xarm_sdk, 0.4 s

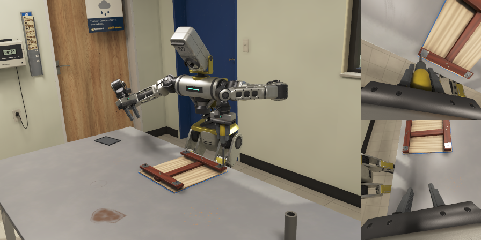R 379 -221 963, 0 58 -82, 100 0 0, 40. L 361 351 941, 2 0 -100, 0 -100 0, 34. Base. Camera 1758 1256 1529, -74 -61 -29, -63 78 -5
right.set_servo_cartesian([379.4, -220.6, 963.2, -179.7, -35.2, 90.0])
right.set_gripper_position(306)
left.set_servo_cartesian([361.4, 351.2, 941.4, 179.8, -0.9, 0.1])
left.set_gripper_position(263)
base.move(0.0, 0.0, 0.0)

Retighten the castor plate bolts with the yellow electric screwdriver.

right.set_servo_cartesian([379.3, -220.7, 963.2, -179.8, -35.2, 90.0])
left.set_servo_cartesian([361.1, 351.1, 937.5, 179.7, -0.9, 0.1])
left.set_gripper_position(0)
base.move(0.0, -0.1, 0.0)
